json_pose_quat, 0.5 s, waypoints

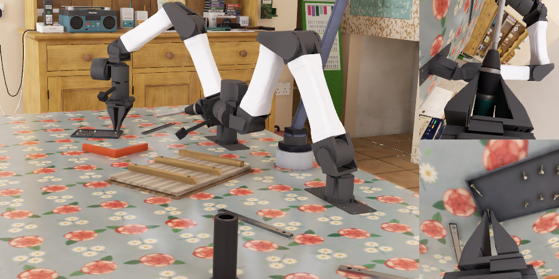R 342 -518 20, 0 -1 -100, 84 -54 0, 8. L 183 -217 128, -20 -98 3, 32 -3 95, 34. Camera 938 1542 473, -40 -89 -22, -92 40 2
{"right": {"position": [0.342, -0.518, 0.020], "rotation": [0.003, 0.877, 0.481, -0.002], "gripper": 0.008}, "left": {"position": [0.183, -0.217, 0.128], "rotation": [0.694, 0.694, 0.044, -0.187], "gripper": 0.034}}

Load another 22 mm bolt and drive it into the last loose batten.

{"right": {"position": [0.342, -0.518, 0.015]}, "left": {"gripper": 0.024}}
